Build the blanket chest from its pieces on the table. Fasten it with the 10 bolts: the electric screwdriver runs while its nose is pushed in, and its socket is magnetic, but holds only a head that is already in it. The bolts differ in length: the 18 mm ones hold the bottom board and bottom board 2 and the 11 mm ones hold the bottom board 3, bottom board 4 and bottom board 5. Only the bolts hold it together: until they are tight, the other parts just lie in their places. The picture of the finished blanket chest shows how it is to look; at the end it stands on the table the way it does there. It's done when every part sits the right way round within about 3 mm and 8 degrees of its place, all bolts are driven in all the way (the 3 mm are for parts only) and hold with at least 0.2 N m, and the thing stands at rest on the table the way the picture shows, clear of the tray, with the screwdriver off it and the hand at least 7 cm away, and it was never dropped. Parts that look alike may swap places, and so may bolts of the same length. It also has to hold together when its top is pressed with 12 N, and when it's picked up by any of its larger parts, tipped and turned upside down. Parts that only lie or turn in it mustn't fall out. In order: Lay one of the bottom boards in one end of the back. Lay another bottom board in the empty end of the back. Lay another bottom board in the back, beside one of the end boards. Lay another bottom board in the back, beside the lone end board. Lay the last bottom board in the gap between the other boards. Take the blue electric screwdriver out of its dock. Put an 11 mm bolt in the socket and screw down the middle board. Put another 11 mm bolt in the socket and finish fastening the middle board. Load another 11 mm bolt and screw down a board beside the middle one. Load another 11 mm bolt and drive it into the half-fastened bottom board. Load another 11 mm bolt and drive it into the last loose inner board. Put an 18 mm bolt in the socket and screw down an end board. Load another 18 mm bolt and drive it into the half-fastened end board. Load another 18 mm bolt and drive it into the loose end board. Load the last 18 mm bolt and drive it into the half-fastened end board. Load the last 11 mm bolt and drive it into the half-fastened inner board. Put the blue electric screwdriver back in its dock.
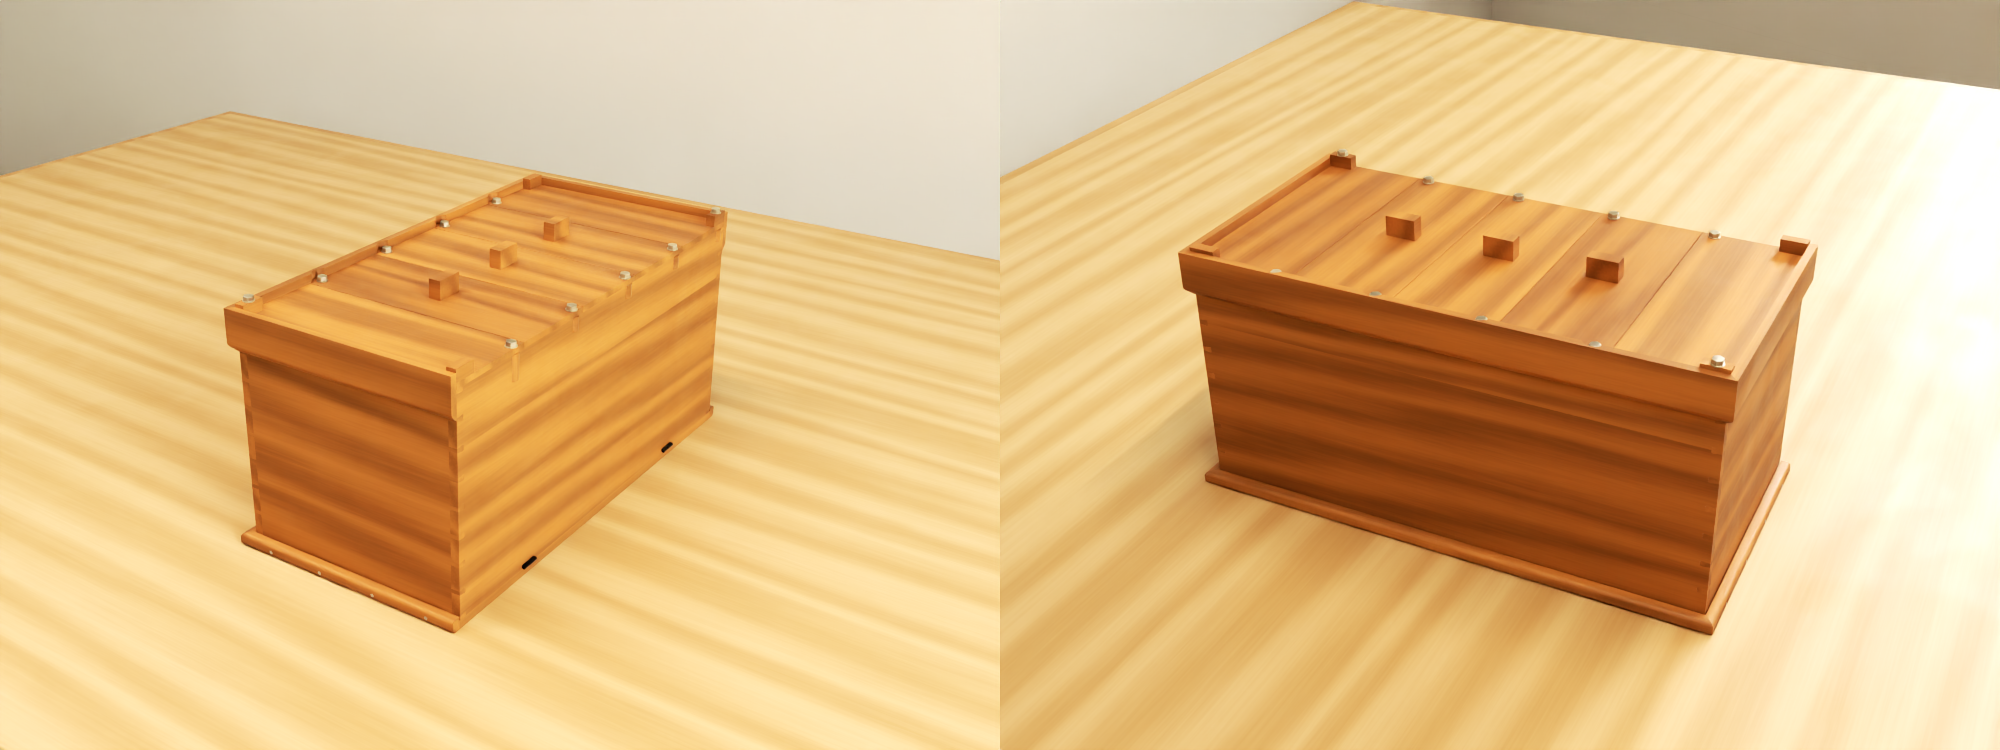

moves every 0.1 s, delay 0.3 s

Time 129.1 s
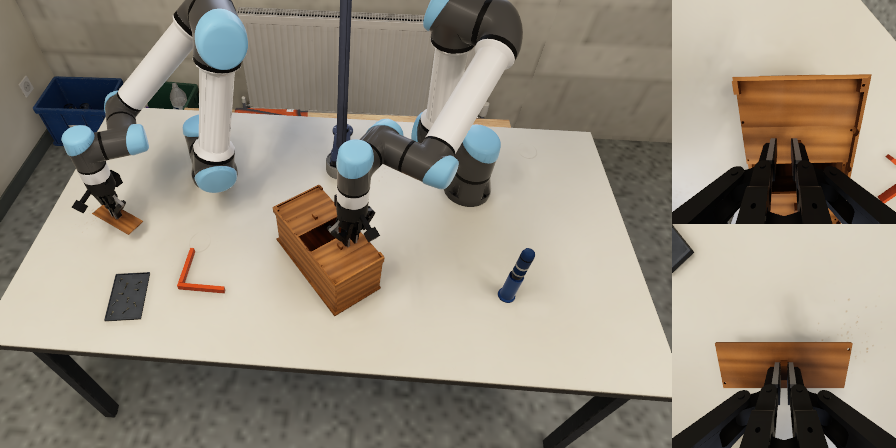C552 R341783478499600499412499548007 L515754436499600500416499446016

R542486475499490499500 L551494495500504499540
R543487475499490499500 L551494495500504499521
R544487475499490499500 L551493494500504499500
R545488476500490499500 L552494493501504499500
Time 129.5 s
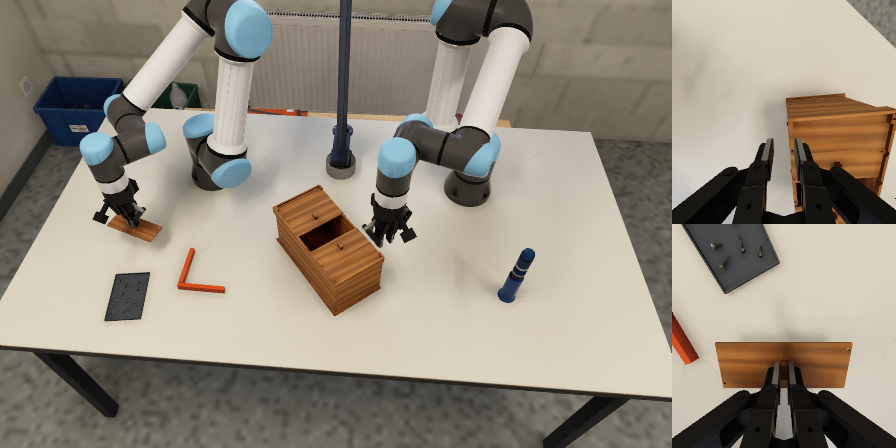C552 R357778467499600500407499536007 L534751434499600499413499451039

R547488478500490499500 L553495493500504499500
R548490481499489499500 L552496494500504499500
R547491484499489498500 L550494493500504499500
R548489485500490499500 L550493492500504499500
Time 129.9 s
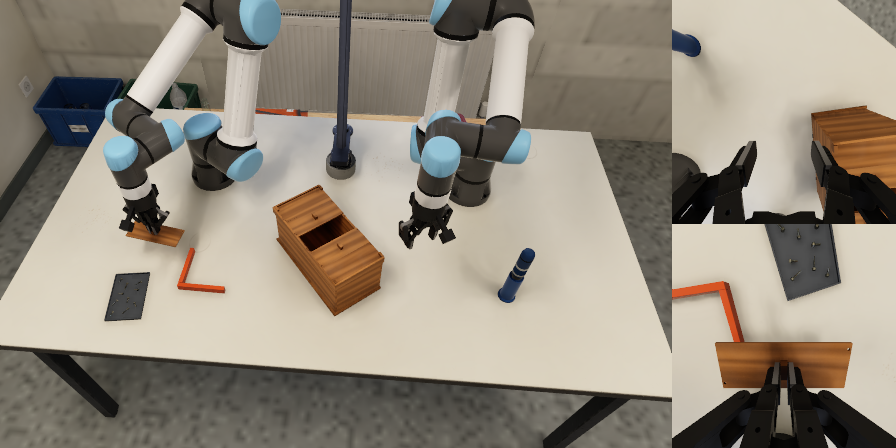C552 R376772457499600499402499522007 L556748431499600500410499457060

R550487485500490499500 L549494492501504499500
R550486487500490499500 L549495493501504499500
R549487488500490499500 L551494493500504499500
R548487490500489498500 L550494493500503499500
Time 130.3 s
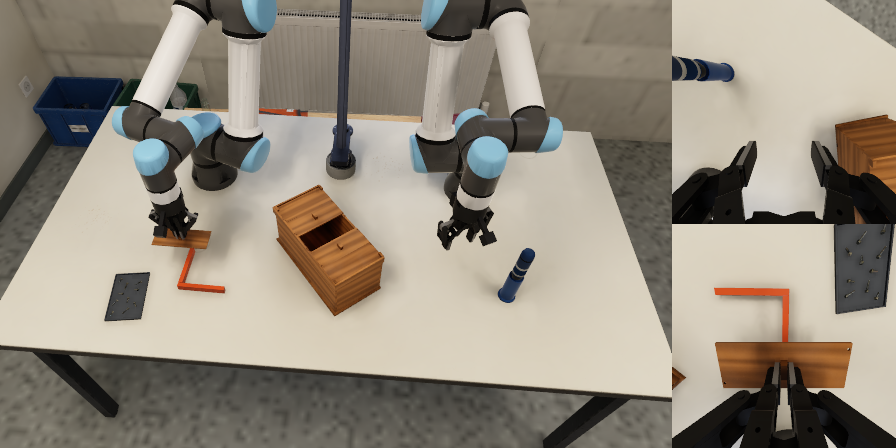C552 R400767449499600499400499504007 L581746428499600499407499463060

R549486492500489498500 L550495493500503499500
R550486493500490499500 L546496493500504499500
R550487494500490499500 L539496494500503499500
R551489496500490499500 L530497496500502499500
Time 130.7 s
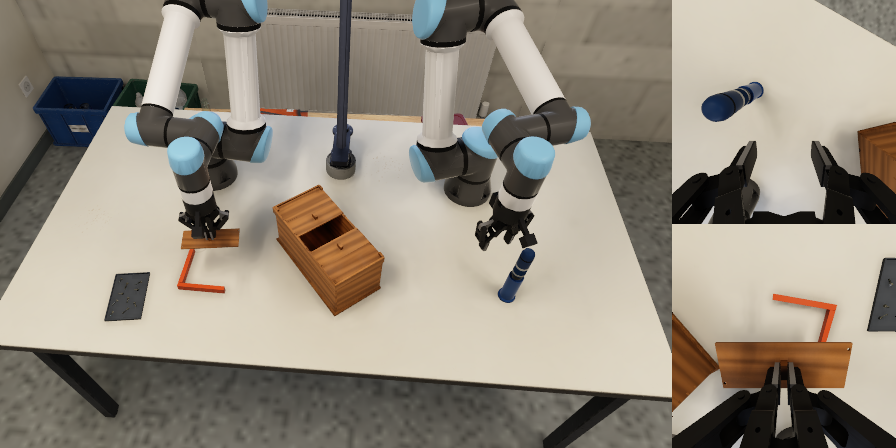C552 R422761445500600499401500488007 L603743425499600500405499468060

R551490499500490499500 L519498498500502499500
R551493500500490499500 L509498499
R552496501500490499500
R551499502500490498500
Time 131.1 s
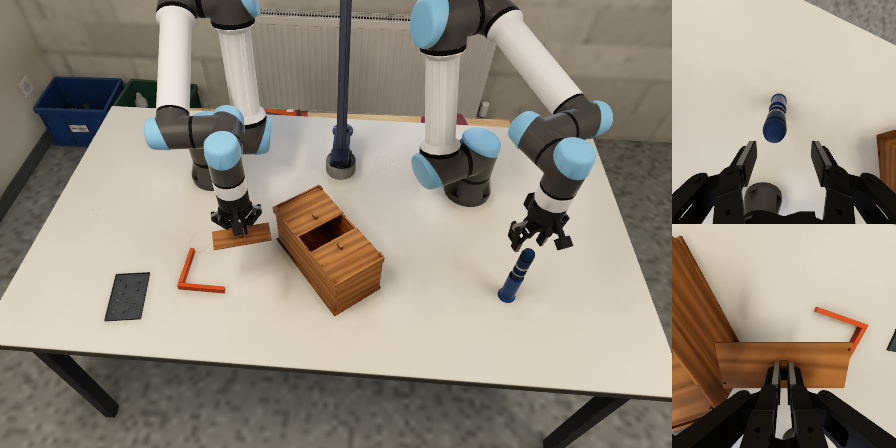C552 R444756443500600499404500474007 L618742424499600499404499473060

R551499503500490498500 L500500500
R551499506500490499500
R551500509500490499500
R547502510500491499500
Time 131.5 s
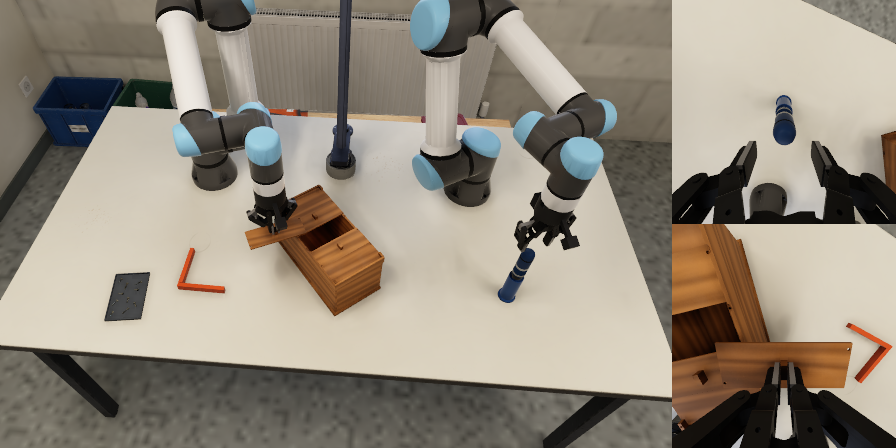C552 R463754444500600500408500461007 L620741424500600500404499473060

R539502509500492499500
R529501506500495499500
R519501504500497499500
R510501502500498499500
